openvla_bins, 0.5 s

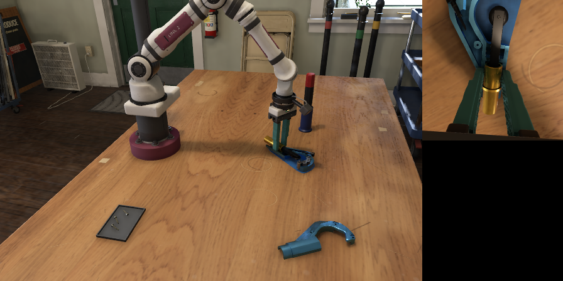R 219 12 1068, 3 86 52, -82 31 -47, 24. Camera 581, -5 -87 -49

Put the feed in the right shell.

129 129 127 123 130 125 1
